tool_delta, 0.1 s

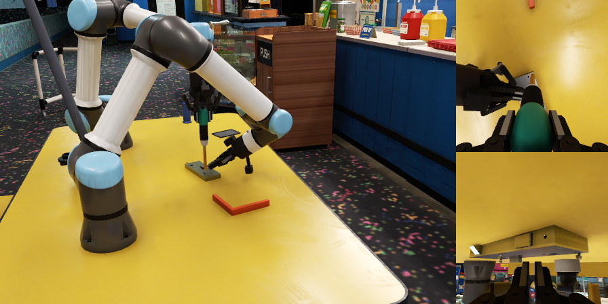R -67 571 1540, -81 55 20, -24 1 -97, 6. L -96 377 1488, 0 100 0, -98 0 -21, 34. Camera 618, -1 32 95, 100 3 0

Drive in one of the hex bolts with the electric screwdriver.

R500500500500500500502 L500500500499499500490
